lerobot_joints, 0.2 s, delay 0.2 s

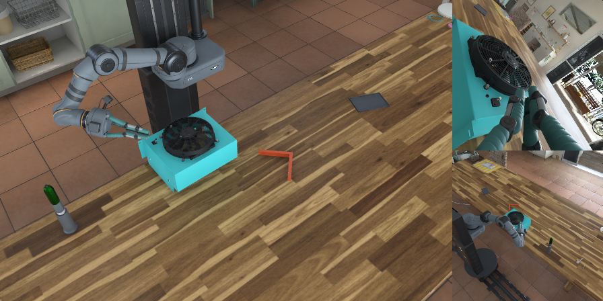R joints 44 45 59 77 -1 138 -109, 397 -367 203, 73 66 -19, 14 12 98, 9. Torso joints 669. Base. Camera 1430 -741 1205, -57 39 -72, 60 80 -4
{"j1.pos": 43.9, "j2.pos": 45.2, "j3.pos": 59.5, "j4.pos": 76.7, "j5.pos": -1.2, "j6.pos": 138.3, "j7.pos": -109.1, "grip.pos": 7, "t1.pos": 669.2, "forward.pos": 0.0, "left.pos": 0.0, "turn_left.pos": 0.0}

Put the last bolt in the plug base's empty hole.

{"j1.pos": 43.5, "j2.pos": 46.3, "j3.pos": 60.0, "j4.pos": 77.9, "j5.pos": -1.0, "j6.pos": 136.8, "j7.pos": -109.7, "grip.pos": 5, "t1.pos": 669.2, "forward.pos": 0.0, "left.pos": 0.1, "turn_left.pos": 0.0}
